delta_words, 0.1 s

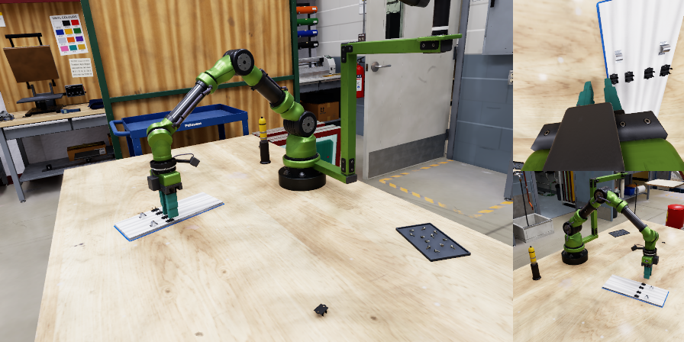R -280 420 902, -3 100 -2, -64 -1 77, 23. Camera 473, -3 33 94, 100 8 0

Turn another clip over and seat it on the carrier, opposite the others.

R right 29 up 1 near 37 tipnear 2 tipleft 2
